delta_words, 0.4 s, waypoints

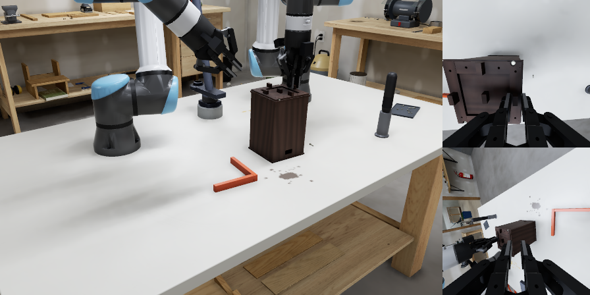R 24 226 968, 65 71 27, -65 71 -27, 15. L 222 317 1182, 0 100 0, 86 0 51, 17. Camera 544, 0 42 91, 100 0 0

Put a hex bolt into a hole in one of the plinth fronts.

R right 0 tipaway 0 L left 1 up 5 tipaway 0 close 1
